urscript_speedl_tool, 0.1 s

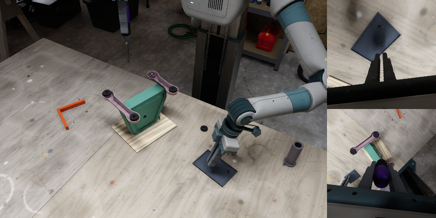R -129 512 927, -1 100 0, 1 0 100, 33. L 181 909 654, -25 97 -3, 7 -2 -100, 9. Base. Camera 976, 0 70 72, 100 0 0

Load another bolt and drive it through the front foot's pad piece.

speedl(in_tool([0.000, 0.000, 0.000, 0.00, 0.00, 0.00]), a=5) # right
rq_move(209) # right
speedl(in_tool([0.006, 0.000, 0.022, -0.05, 0.02, -0.11]), a=5) # left
rq_move(236) # left
set_base([0.000, 0.000, 0.00])
